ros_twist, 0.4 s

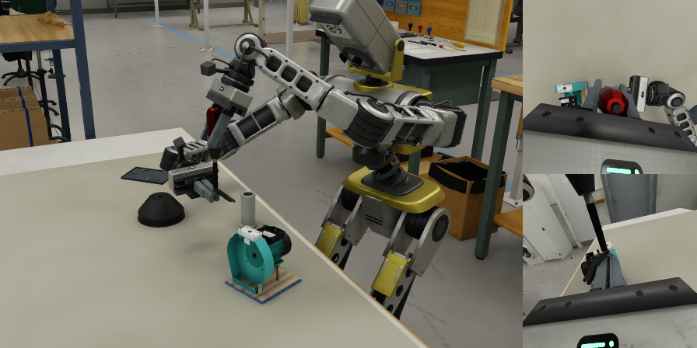R 539 -50 172, 17 98 -9, 98 -18 -1, 3. L 548 -43 315, 47 -12 -87, -26 -97 0, 30. Base. Camera 1278 920 724, -62 -68 -38, -74 67 1

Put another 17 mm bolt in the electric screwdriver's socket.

right_twist: {linear: {x: 0.000, y: 0.004, z: -0.001}, angular: {x: 0.24, y: -0.05, z: -0.01}}
right_gripper: {position: 0.005}
left_twist: {linear: {x: 0.000, y: -0.002, z: -0.016}, angular: {x: 0.00, y: 0.00, z: 0.00}}
left_gripper: {position: 0.020}
cmd_vel: {linear: {x: 0.000, y: 0.000}, angular: {z: 0.000}}
